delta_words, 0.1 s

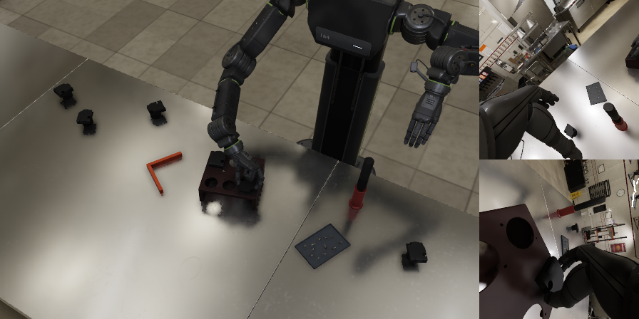R 21 1234 942, -9 87 -48, 97 -2 -23, 45, tips 12 11 105, 20 68 105, 5 69 106, -9 36 47, -18 35 42. L 471 951 908, 0 100 1, 50 -1 87, 81, tips 13 10 103, 18 -89 104, 3 -90 105, -11 -90 102, -24 -88 86. Base. Camera 1326, 0 76 65, 100 0 0

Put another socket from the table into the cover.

R down 2 away 1 tipaway 1 tipleft 1 close 15t502516498i500492499m500493499r500500500l501499501 L right 0 B500500500
